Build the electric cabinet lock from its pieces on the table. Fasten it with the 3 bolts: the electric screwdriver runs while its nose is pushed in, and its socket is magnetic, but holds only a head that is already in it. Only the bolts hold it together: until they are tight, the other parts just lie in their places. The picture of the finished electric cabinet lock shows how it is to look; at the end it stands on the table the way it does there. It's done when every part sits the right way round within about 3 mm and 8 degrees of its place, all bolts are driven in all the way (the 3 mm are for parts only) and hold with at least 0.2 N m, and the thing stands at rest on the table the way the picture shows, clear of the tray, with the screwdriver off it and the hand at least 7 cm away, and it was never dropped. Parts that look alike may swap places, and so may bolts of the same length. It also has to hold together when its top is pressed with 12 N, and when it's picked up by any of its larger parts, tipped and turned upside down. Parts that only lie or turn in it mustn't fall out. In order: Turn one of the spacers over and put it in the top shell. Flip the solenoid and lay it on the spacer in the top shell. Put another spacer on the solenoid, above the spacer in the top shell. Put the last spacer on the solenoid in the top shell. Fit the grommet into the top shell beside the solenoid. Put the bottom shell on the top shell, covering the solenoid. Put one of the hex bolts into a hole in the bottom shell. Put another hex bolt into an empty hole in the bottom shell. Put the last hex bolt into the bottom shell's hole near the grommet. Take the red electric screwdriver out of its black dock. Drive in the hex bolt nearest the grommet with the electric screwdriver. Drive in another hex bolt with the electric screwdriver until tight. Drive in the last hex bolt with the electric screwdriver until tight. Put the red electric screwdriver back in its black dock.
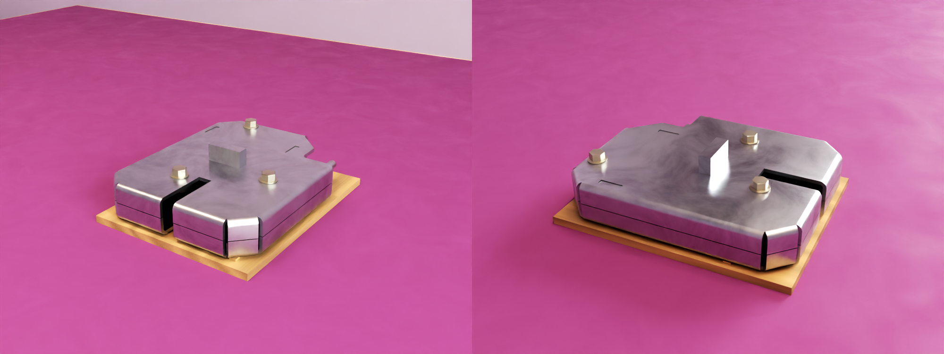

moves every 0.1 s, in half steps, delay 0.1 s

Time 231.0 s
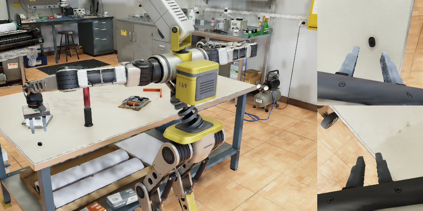C521 R568645728501600500472500596022e628588689 L364666584500600500411500455042e417589540

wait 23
L500502500500496500500
L498504501500480500500
L498508501500462500500
L498510501500448500500
L498510501500438500500
L497510499500434500500
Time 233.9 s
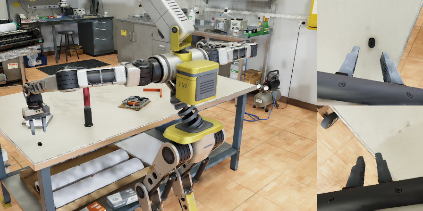C521 R568645728501600500472500596022e628588689 L364668584500600500425500434042e417590540

L497510499500434500500e497496508
Re500500500 L497510499500436500500
L497512499500436500500
L499512498500434500500e498500505
Re500500500 L500510500500434500500
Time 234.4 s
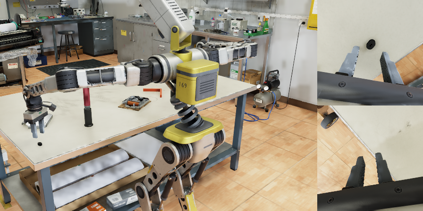C521 R568645728501600500472500596022e628588689 L363671584500600500477500403042e416590542

L499510498500434500500e498498505
Re500504500 L498510496500434500500
L497510499500434500500e497498508
Re500506500 L497514499500434500500
L499512503500434500500
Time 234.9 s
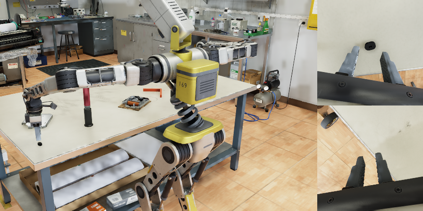C521 R568645728501600500472500596022e628587689 L363674583500600500539500408042e416590543

R500500500 L500516500500442500500
L497524499500464500500
L496536497500484500500
L498530501
L499518503
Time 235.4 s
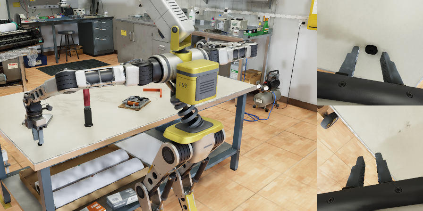C521 R568644728501600500472500596022e628588689 L362680583500600501573500432042e415593545

L501508502500500500500
L500504500500500500460
L500502500500500500460
L500500500500500500460
hold
